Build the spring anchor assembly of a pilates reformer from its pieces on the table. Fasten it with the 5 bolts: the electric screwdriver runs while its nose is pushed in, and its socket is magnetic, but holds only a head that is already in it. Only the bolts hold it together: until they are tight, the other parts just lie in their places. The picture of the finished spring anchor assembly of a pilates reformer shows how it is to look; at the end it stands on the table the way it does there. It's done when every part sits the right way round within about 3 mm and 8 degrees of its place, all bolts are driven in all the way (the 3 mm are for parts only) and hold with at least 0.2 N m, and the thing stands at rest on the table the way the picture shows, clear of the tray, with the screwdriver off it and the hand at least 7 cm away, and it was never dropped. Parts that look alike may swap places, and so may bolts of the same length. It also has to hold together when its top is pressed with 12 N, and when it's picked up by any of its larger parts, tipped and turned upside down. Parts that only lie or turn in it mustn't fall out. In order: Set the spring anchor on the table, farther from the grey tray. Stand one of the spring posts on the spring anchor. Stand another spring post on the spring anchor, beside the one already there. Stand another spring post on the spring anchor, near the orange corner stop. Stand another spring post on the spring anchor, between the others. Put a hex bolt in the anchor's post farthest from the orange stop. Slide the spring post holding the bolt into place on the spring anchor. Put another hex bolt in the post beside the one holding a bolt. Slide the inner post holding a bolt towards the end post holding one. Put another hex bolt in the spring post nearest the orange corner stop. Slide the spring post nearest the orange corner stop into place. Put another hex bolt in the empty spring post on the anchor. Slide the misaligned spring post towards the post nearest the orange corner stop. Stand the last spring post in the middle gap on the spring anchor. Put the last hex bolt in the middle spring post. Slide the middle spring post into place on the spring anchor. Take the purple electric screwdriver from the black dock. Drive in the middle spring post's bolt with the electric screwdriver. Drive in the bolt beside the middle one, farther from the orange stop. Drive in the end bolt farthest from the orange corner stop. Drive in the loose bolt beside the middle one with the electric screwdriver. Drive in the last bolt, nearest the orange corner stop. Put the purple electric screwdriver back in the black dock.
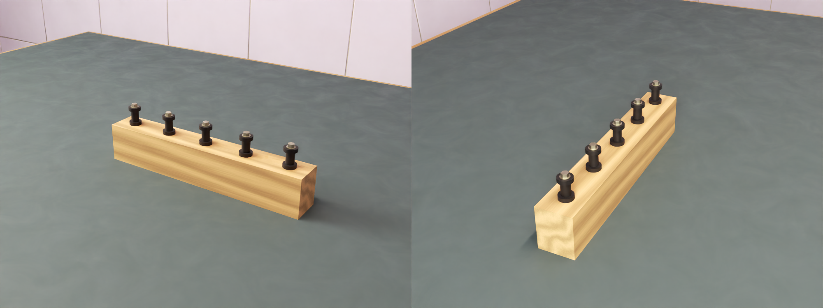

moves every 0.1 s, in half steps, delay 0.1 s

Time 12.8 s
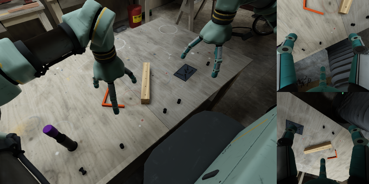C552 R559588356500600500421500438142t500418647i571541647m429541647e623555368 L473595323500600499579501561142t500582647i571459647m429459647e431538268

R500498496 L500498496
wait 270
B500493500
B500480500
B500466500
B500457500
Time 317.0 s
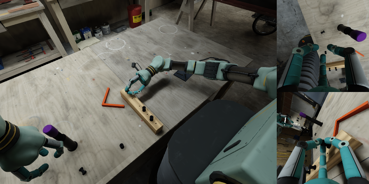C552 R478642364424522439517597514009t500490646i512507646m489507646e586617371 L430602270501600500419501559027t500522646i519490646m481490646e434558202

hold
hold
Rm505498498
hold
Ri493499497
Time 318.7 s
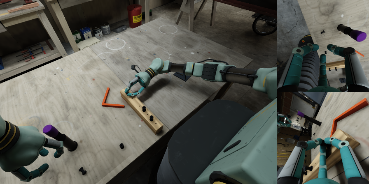C552 R477646364424522439517597514009t500490646i511507646m488506646e584618369 L430602270501600500419501559027t500522646i519490646m481490646e435558202

hold
Rt500502499
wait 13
Rt500501499i496499498m504499498
Rt500501500i499500500m501500500
Rt500499500i501501500m499501500
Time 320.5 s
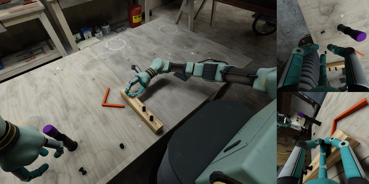C552 R477646364424522439517597514009t500489646i512506646m488506646e585618369 L430602270501600500419501559027t500522646i519490646m481490646e434558202

Rt500498500i502501500m498502500
Rt500496500i503502500m497502500
Rt500496500i503502500m497502500
Rt500496500
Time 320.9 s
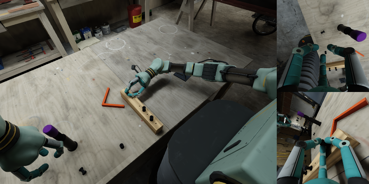C552 R477646364424523439517597514015t500486646i514507646m486508646e585618369 L430602270501600500419501559027t500522646i519490646m481490646e434558202

Rt500497500i501501500
hold
hold
Rt500499500
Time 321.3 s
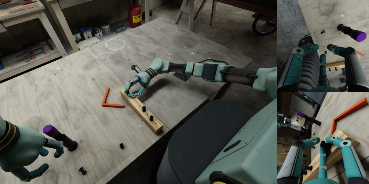C552 R477646364424522439517597514020t500482646i516509646m484509646e585618369 L430602270501600500419501559027t500522646i519490646m481490646e435558202

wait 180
R506496502 L506502502502496500500
R512492506 L514512504504490500500
R522486513 L524534507508476500500
R533478525 L536560513512458498500
R547466538502500500500t500496500i503502500m497502500 L547586520518442495500
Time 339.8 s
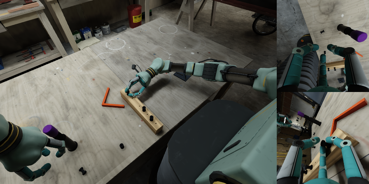C552 R478645364424523439517597514020t500482646i516509646m484509646e586618370 L431604271501600501417500555027t500522646i519490646m481490646e435559201

R564454552506500498500 L553606524522428491500
R582448561516498495500 L561620526526420489500
R600452565528494491500 L565626528528416485500
R612462564542492487500 L569628528527416483500
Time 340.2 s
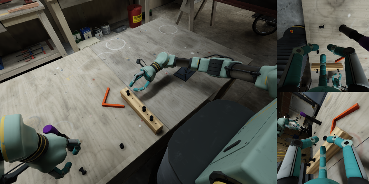C552 R488639372424526440519596519027t500478646i518510646m482511646e596612376 L439621275502599513402499520028t500522646i519490646m481490646e436567197

R622472562551488484500 L571628530527418479500
R626480564557484482500 L567626528525424479500
R626484568559480480500 L561620526521436479500
R627486572559478478500 L547604520517452483500
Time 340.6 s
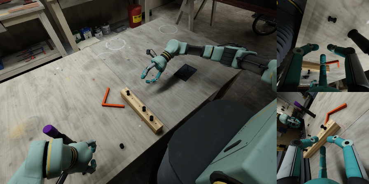C552 R504636381430544444524588540027t500478646i519510646m481511646e608603381 L448639279503597525402507483028t500522646i519490646m481490646e437572195

R629490572559476476500 L532580513512470488500
R630492570557474474500 L518552505e496518512
R630492570555472472500 L508526502
R628492570555470472500 L504510500
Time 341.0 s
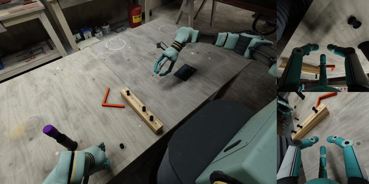C552 R523635392443568455527568568027t500478646i519510646m481511646e619591385 L453653282504594533408516464028t500522646i519490646m481490646e437578197

R626490570553468470500 L502500500500498500500
R624490570551466468500
R624490566549464466500
R624490566547464464500
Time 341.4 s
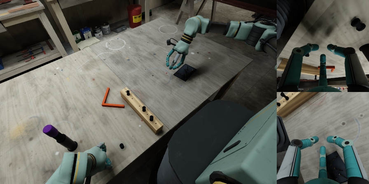C552 R543635403461586469523542588027t500478646i519510646m481511646e627581385 L454654283504594533409517462028t500522646i519490646m481490646e436578197

R626490566545464464500
R624492564543464465500
R616494558539464465500
R598494549531470467500
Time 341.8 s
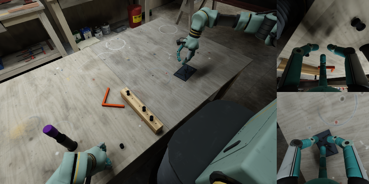C552 R563635413482597486510516598027t500478646i519510646m481511646e633572385 L454654283504594533409517462028t500522646i519490646m481490646e436578197

R575494537523476473500
R551494524515486481500
R528496513
R514496506504496496500
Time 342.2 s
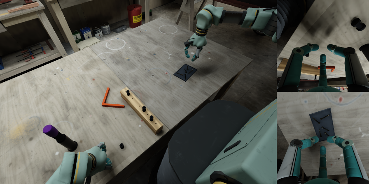C552 R576634420498600498497502600027t500478646i519510646m481511646e637568383 L454654283504594533409517462028t500522646i519490646m481490646e436578197

hold
hold
hold
R500498498
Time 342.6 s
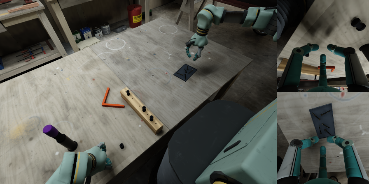C552 R578634421500600500495500600027t500478646i519510646m481511646e637568383 L454654283504594533409517462028t500522646i519490646m481490646e436578197

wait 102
L496498496500504502500
L490498494496512504500
L478498489492528510500
L461500483487548516500
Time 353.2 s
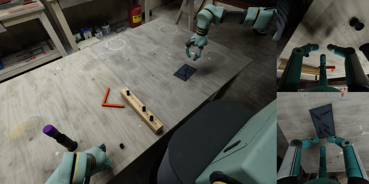C552 R578634421500600500495500600027t500478646i519510646m481511646e637568383 L453654282504595532408516465028t500522646i519490646m481490646e436578197

L447500478481566521500
L437498476477580523500
L431498474473588521500
L429498472471594519500
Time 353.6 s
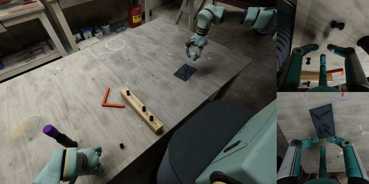C552 R578634421500600500495500600027t500478646i519510646m481511646e637568383 L445655279503598522400504496028t500522646i519490646m481490646e436577198

L429500470470592515500
L433504468472588511500
L445514472478574507500t500498500i498501500m502501500
L459526477484556505500t500495498i494503497m506503497e491498528
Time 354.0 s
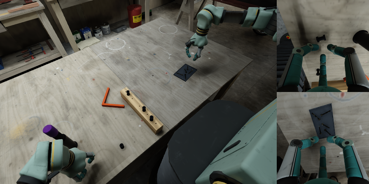C552 R578634421500600500495500600027t500478646i519510646m481511646e637568383 L433656274502600504412499547027t500522646i519490646m481490646e434575204

L476534487490536502500t500491496i489506495m511506495
L488536490t500490496i487507494m513507494
L498532494i491505496m509505496
L502524494i495502498m505502498
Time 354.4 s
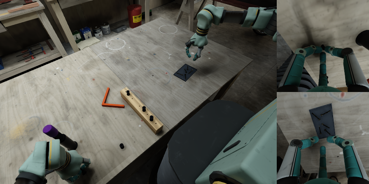C552 R578634421500600500495500600027t500478646i519510646m481511646e637568383 L430661272501600500420501560003t500512643i507496640m493496641e433576206

L504516496t500509505i512494507m490494506
L502516496t500510505i514492508m488492507
Lt500511505i517491509m486491507
Lt500503501i519490510m495497502
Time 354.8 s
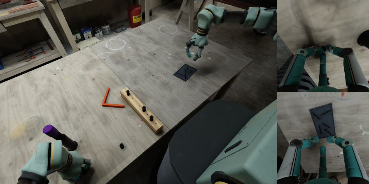C552 R578634421500600500495500600027t500478646i519510646m481511646e637568383 L430661272501600500420500560014t500520647i506496639m484491647e433576206

Lt500499499i521489510m500500499
Li523488511
Lt500498499i525487511
Li525487511
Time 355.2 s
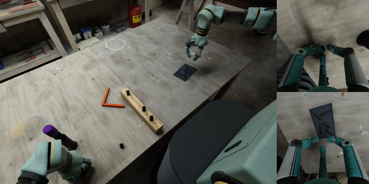C552 R578634421500600500495500600027t500478646i519510646m481511646e637568383 L430661272501600500420500560019t500521647i509495641m482489647e433576207

Li525486511
Li521485509
Li501498502
Li498500501
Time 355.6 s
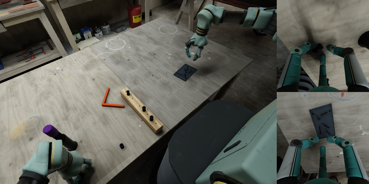C552 R578634421500600500495500600027t500478646i519510646m481511646e637568383 L430662272501600499420501560032t500520647i527485650m482490646e433576207

Li496502500
Li495502499
Li494502499
Li493502499
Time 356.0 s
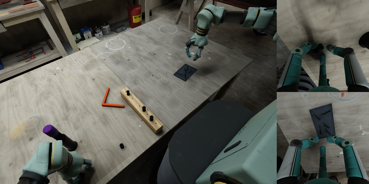C552 R578634421500600500495500600027t500478646i519510646m481511646e637568383 L430663271501600499420501560030t500520647i525487649m482490646e433576207

Li492503498
Li491503498
Li490504498
Lt500495500i491504498m504502500
Li494503499
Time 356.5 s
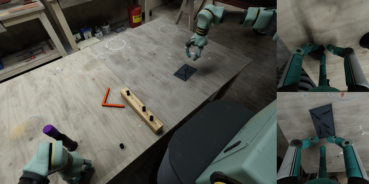C552 R578634421500600500495500600027t500478646i519510646m481511646e637568383 L430663271501600499420501560026t500520647i519489647m482490646e433576207

Lt500495500i495503500m504502500
Lt500495500i497503500m504503500
Lt500495500i501500500m504503500
Lt500495500m499500500
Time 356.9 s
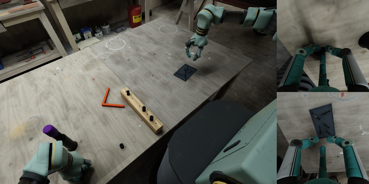C552 R578634421500600500495500600027t500478646i519510646m481511646e637568383 L430663272501600500420501560015t500515647i514492647m486492647e433576207

Lt500498499i496502498m503501498
Lt500497498i493504497m505503497
Lt500497498i492504497m506504497
Li494503498m506503498
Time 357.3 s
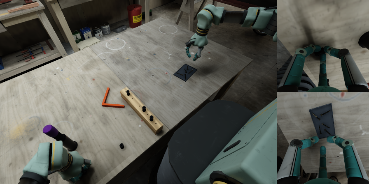C552 R578634421500600500495500600027t500478646i519510646m481511646e637568383 L430663272501600500420500560010t500511646i512494646m488493646e433576207

hold
hold
hold
Lm505501498
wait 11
L502496496
L502490498
L502472498
L502450498
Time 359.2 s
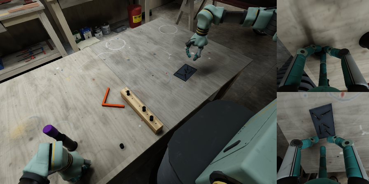C552 R578634421500600500495500600027t500478646i519510646m481511646e637568383 L430663272501600500420501560009t500511646i512494646m488494646e433576206

L502418500
L504392502
L504374504
L504368502498502502500
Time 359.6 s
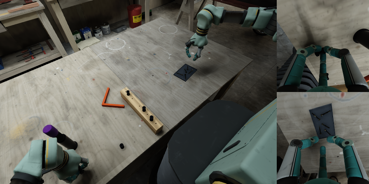C552 R578634421500600500495500600027t500478646i519510646m481511646e637568383 L430651272501600500420501560009t500511646i512494646m488494646e434572203

L510378508498514500500
L519392519498528500500
L529420537498552500500
L538446555498574500500m505502498e482470563
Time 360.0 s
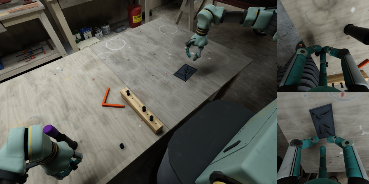C552 R578634421500600500495500600027t500478646i519510646m481511646e637568383 L431635273500600500423500564009t500511646i512494646m488494646e434567203

L544470569500590500500t500498499
L551482574500600500500
L555492576506600496500
L557498580512596492500
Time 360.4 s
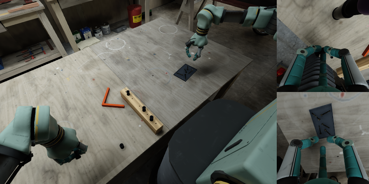C552 R578634421500600500495500600027t500478646i519510646m481511646e637567383 L438628284500600499462501592009t500511646i512494646m488494646e431563216

L559500586523586481500
L563502590535574473500
L567504596547562462500
L569508598555554458500
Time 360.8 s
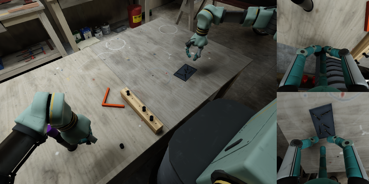C552 R578634421500600500495500600027t500478646i519510646m481511646e637567383 L446628295508599506502494600009t500511646i512494646m488494646e430564222

L569512600561548456500
L567514600565544456500e503564518
L565516598569542458500
L563520598571538460500
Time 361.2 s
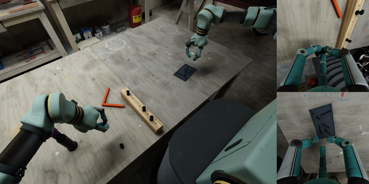C552 R578634421500600500495500600027t500478646i519510646m481511646e637567383 L458630311535590527525464590009t500511646i512494646m488494646e430572225

L565522598575534461500
L567522600577532463500
L570518602579526467500
L570516604581522469500
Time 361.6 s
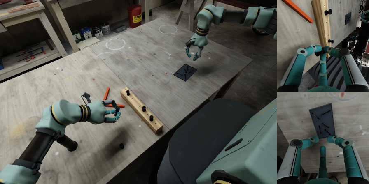C552 R578634421500600500495500600027t500478646i519510646m481511646e637567383 L469633327559566546529429564009t500511646i512494646m488494646e431585229

L567520598575518473500
L561528586565512478500
L552534568547508484500
L544538551532504489500
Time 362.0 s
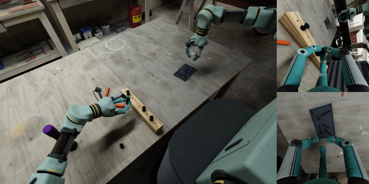C552 R578634421500600500495500600027t500478646i519510646m481511646e637567383 L481635344574532559521405525009t500511646i512494646m488494646e440608240

L533534531
L523528517i494503497
L514518508
hold
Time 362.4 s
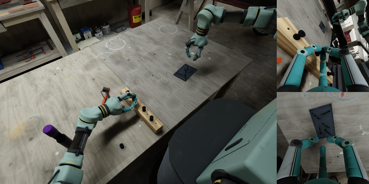C552 R578634421500600500495500600027t500478646i519510646m481511646e637567383 L486641350576523560517403515009t500511646i512494646m488494646e445615244

hold
Lm506503497
L500498498
hold
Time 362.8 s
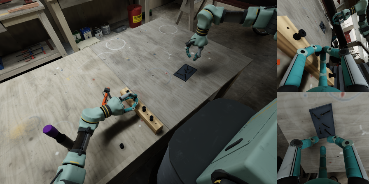C552 R578634421500600500495500600027t500478646i519510646m481511646e637567383 L487642350576523561517403515009t500511646i512494646m488494646e445615245

hold
Lm505502497
hold
hold
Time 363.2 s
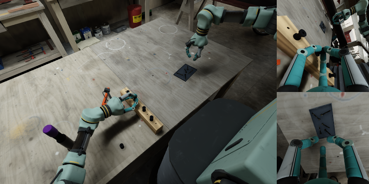C552 R578634421500600500495500600027t500478646i519510646m481511646e637567383 L487642350576523561517403515009t500511646i512495646m488494646e445615245

hold
Lm505502498
hold
hold
hold
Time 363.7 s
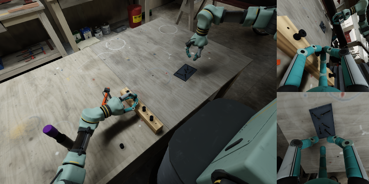C552 R578634421500600500495500600027t500478646i519510646m481511646e637567383 L487642350576523561517403515009t500511646i512495646m488494646e445615245

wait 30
L500502498
L500506500
L500514502502500502500
L502518502
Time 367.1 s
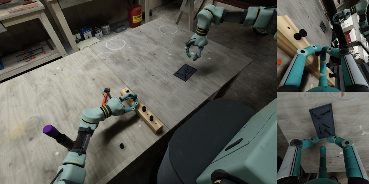C552 R578634421500600500495500600027t500478646i519510646m481511646e637567383 L487643350576523561518403515009t500511646i512495646m488494646e446616245

L502518502
L502514500
L502510498
hold
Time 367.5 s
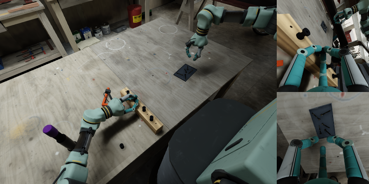C552 R578634421500600500495500600027t500478646i519510646m481511646e637567383 L487646351576523561518403514009t500511646i512495646m488494646e447617246

hold
L502500498
hold
hold
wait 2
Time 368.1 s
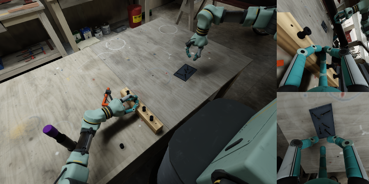C552 R578634421500600500495500600027t500478646i519510646m481511646e637567383 L487646351576523561518403514009t500511646i512495646m488494646e447617246

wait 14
Lt500499499i496502498m504502498
Lt500499500i499500500m501500500
Lt500501500i501499500m499499500
Lt500502500i502499500m498498500
Lt500504500i503498500m497498500
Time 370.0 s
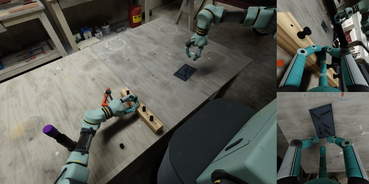C552 R578634421500600500495500600027t500478646i519510646m481511646e637567383 L487646351576523561518403514010t500512646i512494646m487494646e447617246

hold
Lt500504500
Li501499500m499499500
Lt500502500i501499500
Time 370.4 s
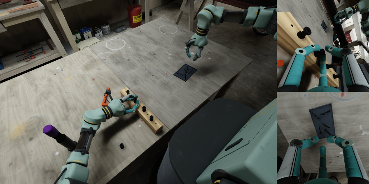C552 R578634421500600500495500600027t500478646i519510646m481511646e637567383 L487646351576523561518403514017t500516646i515492646m485492646e447617246

Li501499500
Lm500499500
Li500499500
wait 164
Rt500493503i507504503m493504503
Rt500478505i523513506m478513506
Rt500455504i540523504m460523504
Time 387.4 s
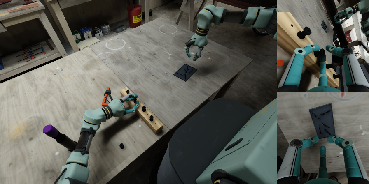C552 R578634421500600500495500600030t500477647i520511647m480511647e637567383 L487646351576523561518403514020t500518646i516491646m485491646e447617246

Rt500451498i543525498m459524498
Rt500463495i533519494m467519494
Rt500481495
Rt500492498
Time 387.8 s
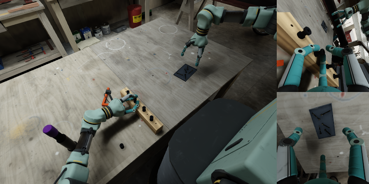C552 R578634421500600500495500600130t500425649i563536649m438536650e637567383 L487646351576523561518403514020t500518646i516491646m485491646e447617246

hold
hold
hold
Rt500501500
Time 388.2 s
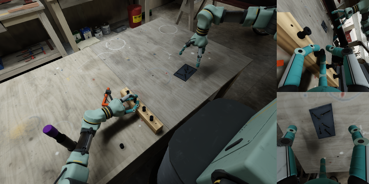C552 R578634421500600500495500600142t500417647i571541646m429541647e637567383 L487646351576523561518403514020t500518646i516491646m485491646e447617246

hold
Rt500501500i499500500m501500500
R500504496t500509500i491495500m508495500 L498496494
R500514496t500512500i489494500m511494500 L492496490
R500536496t500511500i490494500m510494500 L481492483
R500558496t500508500i490494500m509495500 L469486477
